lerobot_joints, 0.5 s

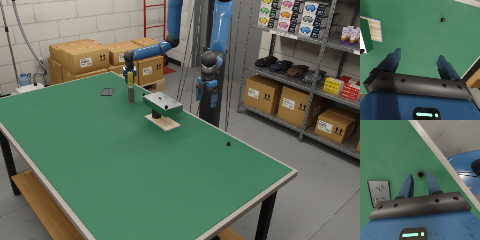R joints 21 -6 86 -20 -85 -77, 329 -389 56, -18 -29 -94, -85 52 0, 36. L joints 34 15 99 0 -114 -34, 439 462 252, 0 0 -100, 0 100 0, 94. Torso joints 815. Base. Camera 1559 1483 965, -60 -64 -48, -75 67 3
{"right_j1.pos": 20.6, "right_j2.pos": -5.6, "right_j3.pos": 86.3, "right_j4.pos": -19.6, "right_j5.pos": -85.0, "right_j6.pos": -76.6, "right_grip.pos": 38, "left_j1.pos": 34.4, "left_j2.pos": 15.3, "left_j3.pos": 98.9, "left_j4.pos": 0.0, "left_j5.pos": -114.2, "left_j6.pos": -34.4, "left_grip.pos": 100, "t1.pos": 815.0, "forward.pos": 0.0, "left.pos": 0.0, "turn_left.pos": 0.0}

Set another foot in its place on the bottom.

{"right_j1.pos": 20.2, "right_j2.pos": -4.7, "right_j3.pos": 81.4, "right_j4.pos": -19.7, "right_j5.pos": -81.4, "right_j6.pos": -75.0, "right_grip.pos": 38, "left_j1.pos": 34.4, "left_j2.pos": 15.3, "left_j3.pos": 98.9, "left_j4.pos": 0.0, "left_j5.pos": -114.2, "left_j6.pos": -34.4, "left_grip.pos": 100, "t1.pos": 815.0, "forward.pos": 0.0, "left.pos": 0.1, "turn_left.pos": 0.0}
